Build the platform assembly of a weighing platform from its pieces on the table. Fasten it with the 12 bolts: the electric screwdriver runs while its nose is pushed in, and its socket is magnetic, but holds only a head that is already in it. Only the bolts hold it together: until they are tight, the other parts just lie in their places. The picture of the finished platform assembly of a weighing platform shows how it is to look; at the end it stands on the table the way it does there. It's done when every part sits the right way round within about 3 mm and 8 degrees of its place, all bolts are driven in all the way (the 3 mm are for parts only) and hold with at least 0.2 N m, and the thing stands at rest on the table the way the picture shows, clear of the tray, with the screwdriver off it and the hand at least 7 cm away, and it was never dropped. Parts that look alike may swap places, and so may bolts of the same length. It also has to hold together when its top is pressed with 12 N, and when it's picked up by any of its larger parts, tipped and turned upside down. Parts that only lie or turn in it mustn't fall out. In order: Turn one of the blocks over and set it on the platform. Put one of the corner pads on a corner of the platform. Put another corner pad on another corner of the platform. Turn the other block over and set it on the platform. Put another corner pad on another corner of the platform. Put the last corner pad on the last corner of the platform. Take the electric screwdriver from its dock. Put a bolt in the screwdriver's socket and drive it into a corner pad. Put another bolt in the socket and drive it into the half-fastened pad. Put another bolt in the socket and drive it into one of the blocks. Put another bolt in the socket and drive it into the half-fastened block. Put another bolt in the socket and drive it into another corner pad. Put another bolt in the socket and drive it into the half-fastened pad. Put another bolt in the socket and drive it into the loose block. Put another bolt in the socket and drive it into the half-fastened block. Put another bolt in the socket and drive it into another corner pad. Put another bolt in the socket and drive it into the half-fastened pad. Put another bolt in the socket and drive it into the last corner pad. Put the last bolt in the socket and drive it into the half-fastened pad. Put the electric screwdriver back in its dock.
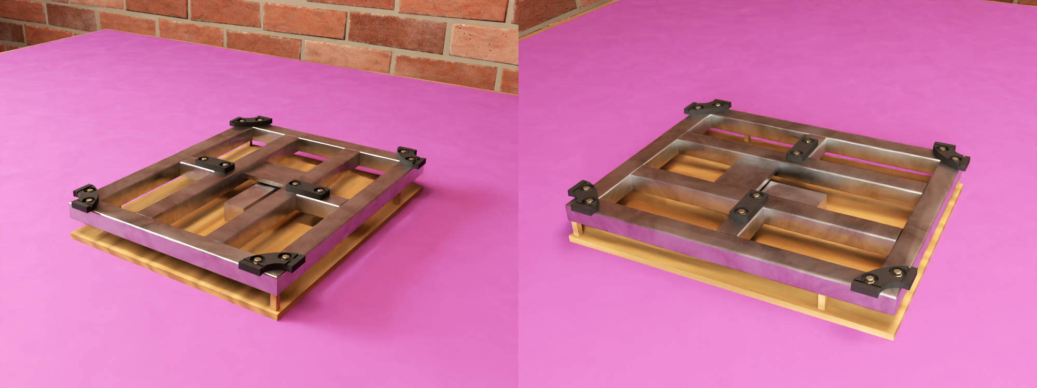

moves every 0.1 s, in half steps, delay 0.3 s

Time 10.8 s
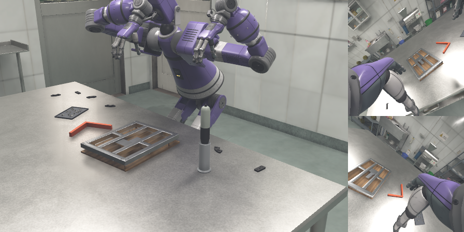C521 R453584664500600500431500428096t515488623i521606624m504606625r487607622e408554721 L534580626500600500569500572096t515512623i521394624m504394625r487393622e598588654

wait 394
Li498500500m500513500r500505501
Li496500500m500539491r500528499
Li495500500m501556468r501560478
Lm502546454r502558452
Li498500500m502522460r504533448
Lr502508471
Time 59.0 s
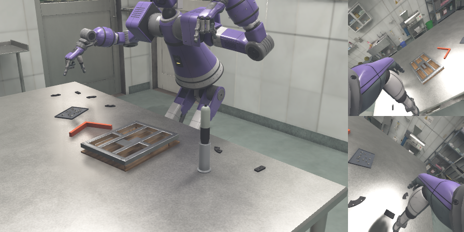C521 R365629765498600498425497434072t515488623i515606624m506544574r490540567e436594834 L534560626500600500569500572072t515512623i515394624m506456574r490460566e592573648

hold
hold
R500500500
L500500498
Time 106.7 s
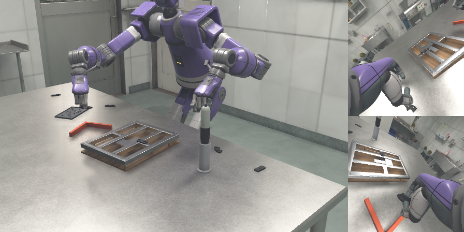C521 R410632624501600500516499401005t517532607i518559608m506545563r490543556e416597720 L530624588500600501569500572016t517475606i517431607m507457574r490460566e594597658

B507524500
B507527500
R500500500 B507529500
B508531500
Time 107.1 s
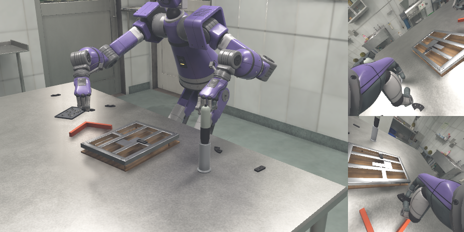C521 R415633617501600500516500401005t517532607i518559608m506545563r490543556e420597713 L534624581500600501569500572016t517475606i517431607m507457574r490460566e598597651

B509533500
B509535500
R500500500t502506496 B509536500
B510538500
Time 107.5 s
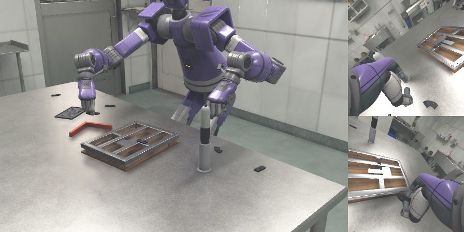C521 R422633605501600500516500401005t517532607i518559608m506545563r490543556e427597702 L541624569500600501569500572016t517475606i517431607m507457574r490460566e605597640

B510538500
B510539500
B510539500
B510539500
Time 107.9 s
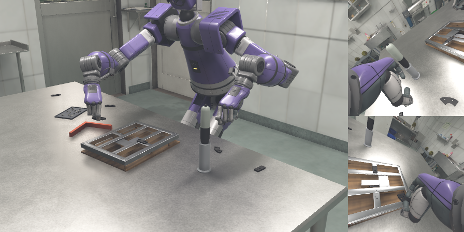C521 R431633591501600500516500401005t517532607i518559609m506545563r490543556e436597688 L550624555500600501569500572016t517475606i517431607m507457574r490460566e613597626

B510538500
Rt501506497 B510538500
B509536500
B509535500
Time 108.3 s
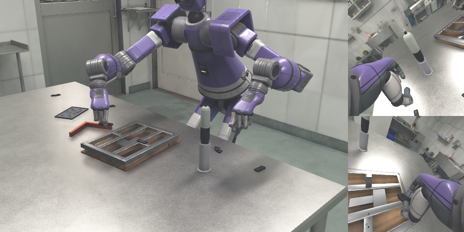C521 R440633576501600500516500401005t517532607i518559609m506545563r490543556e445597673 L559624540500600501569500572016t517475606i517431607m507457574r490460566e623597611

B509533500
B508531500
B507529500
B507527500
